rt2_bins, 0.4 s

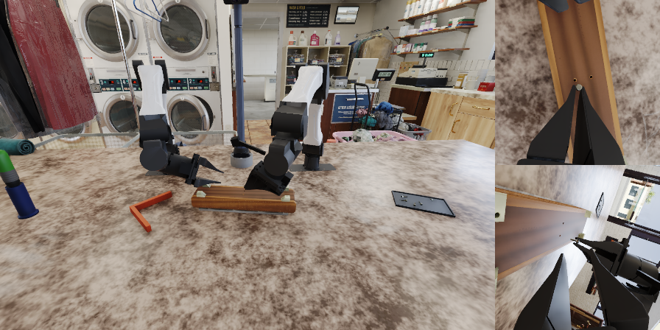R 324 -73 862, -6 93 -37, -43 31 85, 28. L 344 12 841, -24 -39 -89, -87 50 1, 6. Camera 922 -11 1167, -91 4 -41, 5 100 -1

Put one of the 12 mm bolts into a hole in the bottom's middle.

0 128 128 128 128 128 128 160 127 123 122 125 129 128 244
